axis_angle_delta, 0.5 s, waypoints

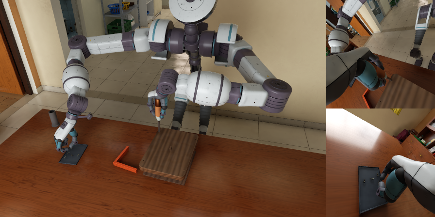R 697 -521 28, 0 0 -100, 90 -45 0, 0, tips 24 44 133, 27 73 135, 9 55 92. L 514 -79 211, 6 4 -100, 58 81 6, 24, tips 22 -34 152, 33 -80 154, 9 -78 153. Base. Camera 1537 259 971, -79 -24 -56, -28 96 -2

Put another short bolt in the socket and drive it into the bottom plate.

right position: 1.8 2.4 -1.7; rotation: 0.01 -0.01 1.00 1.2; thumb: 0.0 0.0 0.0; index: 0.0 0.0 0.0; middle: 0.0 0.0 0.0
left position: 0.1 -0.2 3.3; rotation: 0.83 0.56 -0.03 0.3; gripper: 0.9; thumb: 0.4 -2.3 -0.7; index: -0.2 1.5 -0.5; middle: 0.0 0.8 -0.3
base: 0.0 0.0 0.0
